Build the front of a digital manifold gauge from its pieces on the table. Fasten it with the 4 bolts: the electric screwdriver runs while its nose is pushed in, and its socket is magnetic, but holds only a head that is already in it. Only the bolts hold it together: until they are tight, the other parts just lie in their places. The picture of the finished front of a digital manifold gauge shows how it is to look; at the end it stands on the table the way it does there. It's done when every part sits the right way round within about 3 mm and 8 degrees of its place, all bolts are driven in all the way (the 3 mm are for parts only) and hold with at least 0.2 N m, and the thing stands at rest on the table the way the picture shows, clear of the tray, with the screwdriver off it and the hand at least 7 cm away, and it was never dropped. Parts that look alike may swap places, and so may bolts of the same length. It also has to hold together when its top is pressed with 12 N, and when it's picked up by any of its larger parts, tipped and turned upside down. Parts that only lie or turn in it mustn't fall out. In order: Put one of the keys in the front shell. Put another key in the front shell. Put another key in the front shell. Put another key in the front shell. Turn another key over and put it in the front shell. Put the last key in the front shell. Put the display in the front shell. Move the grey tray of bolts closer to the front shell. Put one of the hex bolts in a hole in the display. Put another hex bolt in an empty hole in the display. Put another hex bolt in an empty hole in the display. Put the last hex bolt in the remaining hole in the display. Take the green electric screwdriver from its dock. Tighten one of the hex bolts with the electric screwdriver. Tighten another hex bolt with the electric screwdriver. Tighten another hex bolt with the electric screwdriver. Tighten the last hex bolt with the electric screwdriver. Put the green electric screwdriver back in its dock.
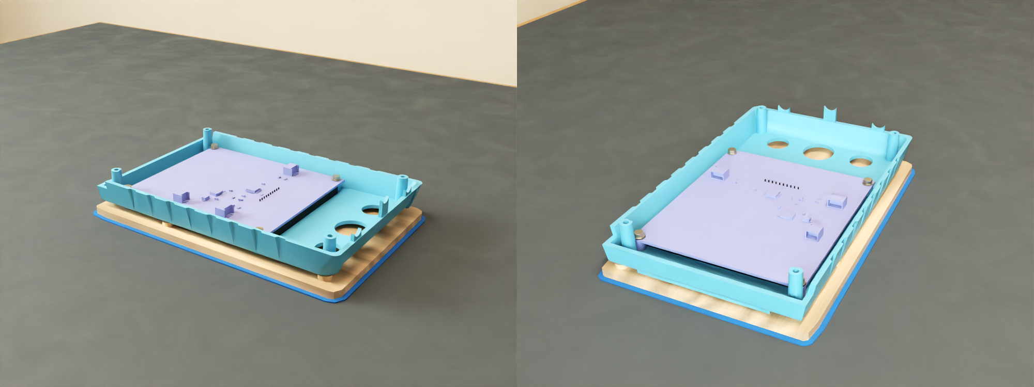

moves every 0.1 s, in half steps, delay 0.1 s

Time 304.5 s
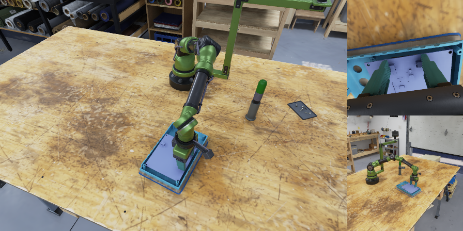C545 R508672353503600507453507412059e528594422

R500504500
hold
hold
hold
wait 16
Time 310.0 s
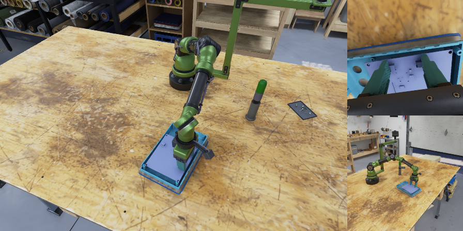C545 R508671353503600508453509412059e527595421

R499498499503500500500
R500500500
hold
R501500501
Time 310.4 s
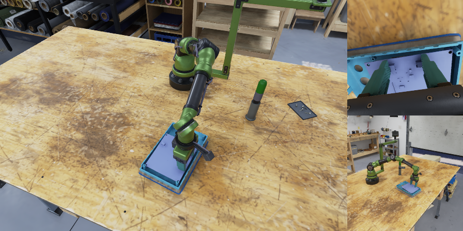C545 R508671353504599510453511413059e526597420

hold
R500498503
R503498503
R503500503
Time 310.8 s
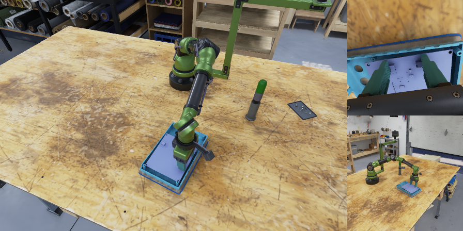C545 R508671353503599510453510412059e527596421

R501502501499500501500
R500502503499500501500
R500504500497500503500
hold
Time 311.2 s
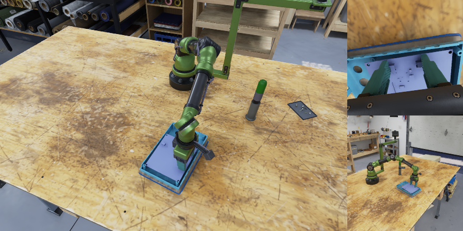C545 R508672353503600508453508412059e528595421

hold
hold
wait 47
R500496500
R499494499501500499500
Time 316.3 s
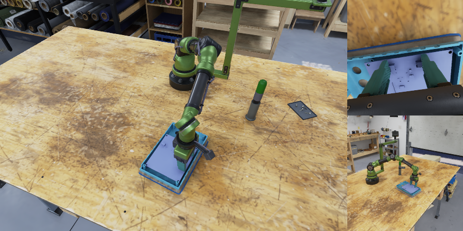C545 R508672353502600507452507412059e528595421

R499492499503500497500
R499494499504500496500
R499496499
R499500499
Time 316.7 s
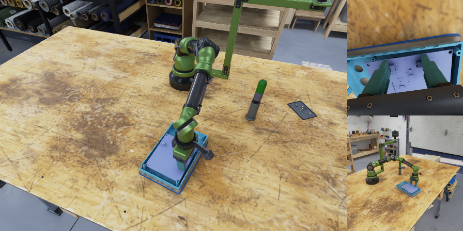C545 R508671353505599509453510413059e526596421

R500502500
R500500503
R500502503
R501500501501500501500
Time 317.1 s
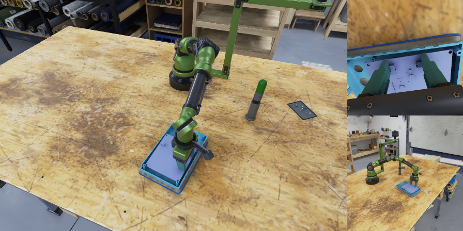C545 R508671353505599509453510412059e526596421

R501500501
R500500503
R500502503
R501502501499500501500
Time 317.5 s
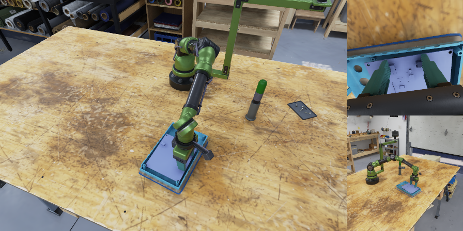C545 R508672353504600509453510412059e527596421

R501504501497500503500
R500504500498500504500
R500502500500500503500
hold
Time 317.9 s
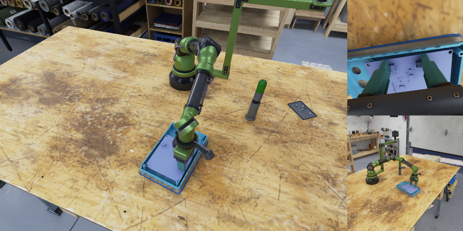C545 R508673353503600507453507412059e528595421

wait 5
R500498500499500501500
hold
hold
hold
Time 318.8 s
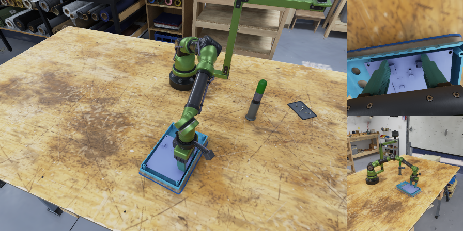C545 R508673353502600506453507412059e528595422

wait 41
R500500500
R500502500500500503500
R500506500498500504500
R500506500497500505500
R500506500
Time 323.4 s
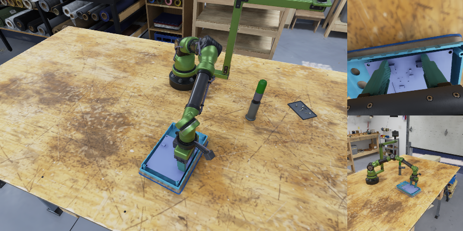C545 R508674353501600506453506412059e529595422

R500506500497500503500
R500508500497500503500
hold
hold
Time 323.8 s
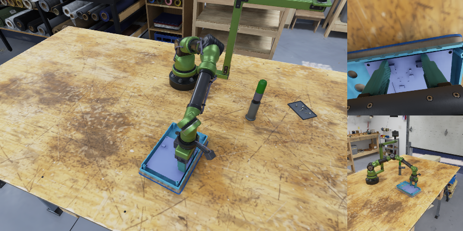C545 R508675353499600503453502412059e531594423

hold
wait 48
R499502501499500499500
hold
hold
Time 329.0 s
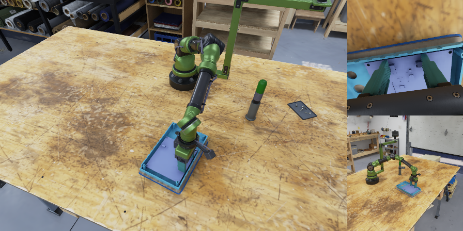C545 R508675353500600502453501412059e531593423

hold
hold
hold
hold
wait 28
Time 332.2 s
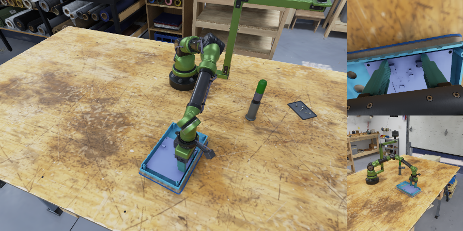C545 R508675353499600502452501412059e531593423

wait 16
R500502500500500500514
R500502500500500500508
hold
hold
R500502500
hold
hold
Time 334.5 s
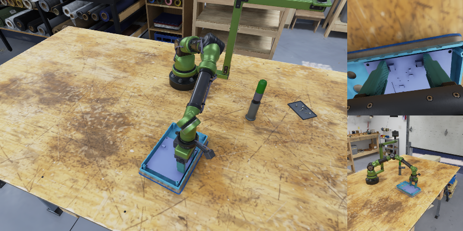C545 R508675353499600501452501412067e531593423

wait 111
R503494500
R503482500501500499460
R511460498500496500460
R523442496500490500460
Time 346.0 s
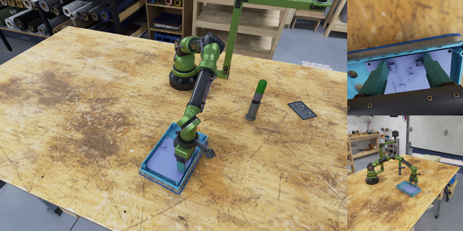C545 R508673353500600502453501412067e531592424

R547444493500480500500
R568462493501470501460
R586480491501464504468
R590492490501462504500
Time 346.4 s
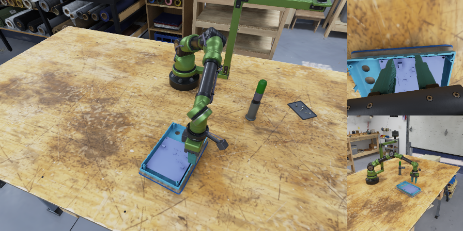C545 R517663352499600502465501406030e533589426

R588496491500462503500
R584494492500462503500
R581496495500462503500
R581498501500462503500
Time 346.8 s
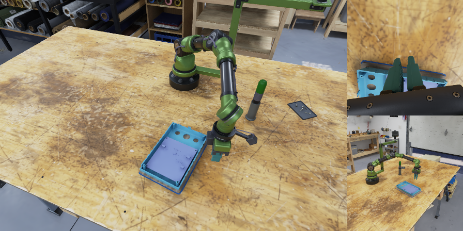C545 R536661350495600501492501400013e539592427

R579498505500464503500
R579498508500464503500
R576498510500464503500
R576496513499462501500
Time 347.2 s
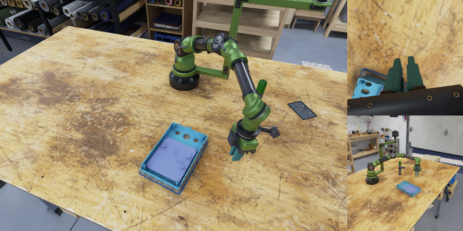C545 R553661351493600499520501402013e544595428

R574498517499462501500
R571498520497462503500
R569498524500464503500e515492514
R565498528500464503500e506486513
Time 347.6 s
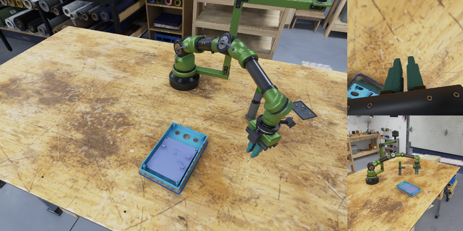C545 R568660354492600496546500411013e550596431

R559498530497464503500e506478516
R560502538497462503500e507474520
R558502542499462501500e504474520
R557502546499462501500e502472520
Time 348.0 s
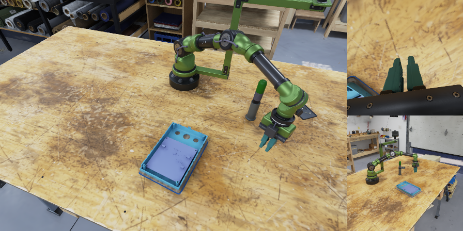C545 R583660362491599492571501430013e552591435

R554502549499462501500e499470520
R554504551499464501500e496472517
R551504554497464503500e493474517
R549502558496464501500e491472516
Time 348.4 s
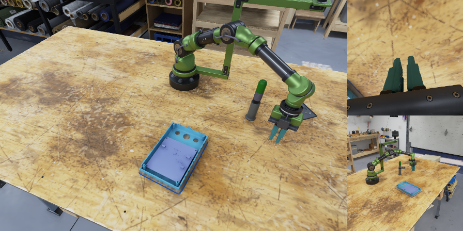C545 R593661371493599489586501449013e552586438

R546500564497462500500e488472516
R543498566499462501500e485474513
R541500570499464501500e485476510
R540502572497464500500e484480509
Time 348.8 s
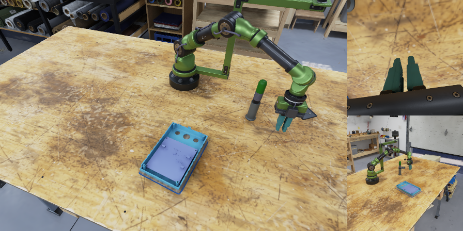C545 R604661386496599484598501478013e549579442

R538506576497462500500e486484505
R538508579497462500500e486490499
R538510579497466500500
R542510578499468499500e503500503
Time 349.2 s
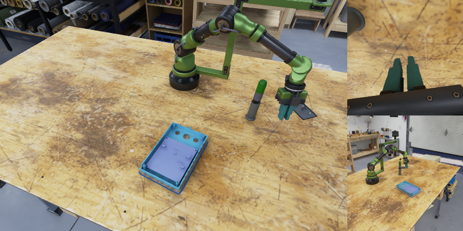C545 R612662400500598481600500502013e546577443

R547514574499472499500e511510498
R547518568500480500500e519520494
R547518562500484500500e526526493
R548518554500488500500e526532490
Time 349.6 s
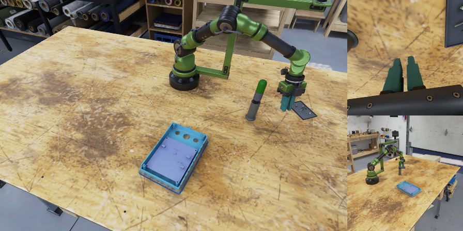C545 R622666418504598480597500523013e550580443

R545518548500492500500e529538490
R545518545e532542491
R546518542e533544492
R544520538e534546496
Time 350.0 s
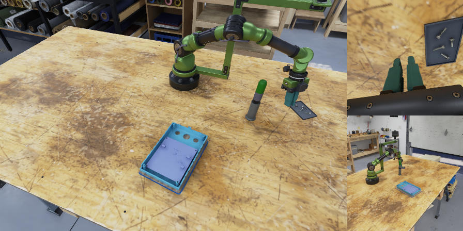C545 R631669427505598481596500528013e555586441

R538516531e530540500
R528512523
R518506514e514518504
hold
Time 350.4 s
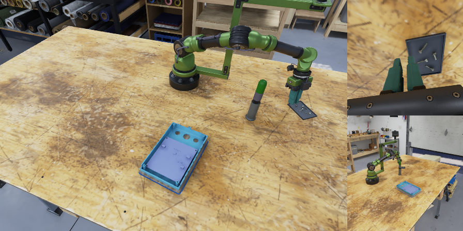C545 R639672434505598481596500528013e562595441

hold
hold
hold
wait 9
R500508500
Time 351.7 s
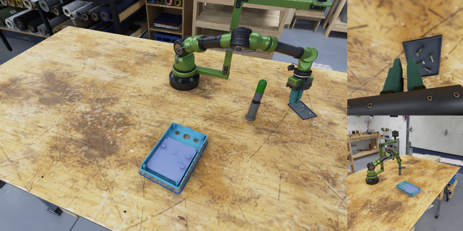C545 R640672434506598481596500528013e562595441

R501516501e502514493
R501524501e503526489
R501528501e502530485
R501526501
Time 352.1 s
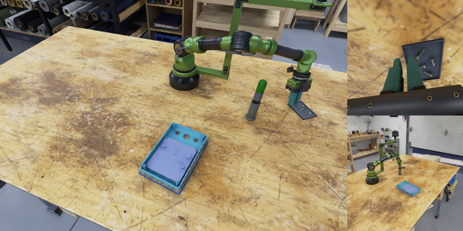C545 R640676434505598481596500528013e562598440

R501520501e502522490
R500512500
hold
hold
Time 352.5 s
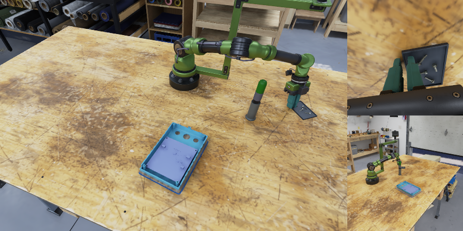C545 R640680435506598480596500528013e563602438

R500500500500500500487
hold
hold
hold
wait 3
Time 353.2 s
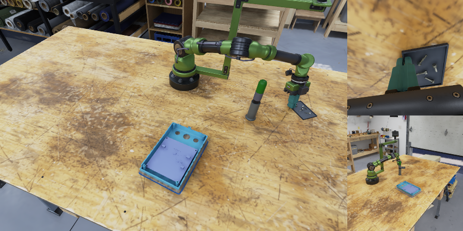C545 R640680435506598480596500528002e563602438

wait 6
R499498499
R496496498
R488496495
R476494492
R463494485
R450496480
